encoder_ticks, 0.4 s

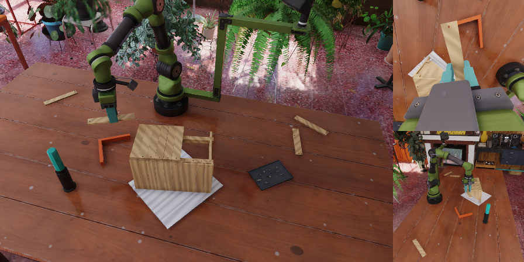R joints 24 10 13 99 -27 84 27, 372 -83 224, 0 0 -100, -88 -47 0, 26. Camera 1028 377 887, -70 -17 -70, -25 97 2
2323,2160,2198,3179,1739,3009,2353,26

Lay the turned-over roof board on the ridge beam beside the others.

2227,2166,2281,3129,1700,3073,2219,20
